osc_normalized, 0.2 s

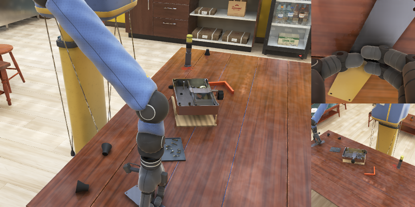R 614 -834 9, 1 1 -100, 1 100 1, 0, tips 0 -11 158, 15 6 157, -15 12 161. Base. Camera 851 -1467 757, -29 82 -48, 94 34 1

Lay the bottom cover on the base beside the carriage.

[-0.006, -0.005, 0.096, 0.000, 0.000, 0.000, 1.00, 0.000, 0.006, 0.000, 0.000, 0.000, 0.000, 0.000, -0.004, -0.007, 0.000, 0.000, 0.000]
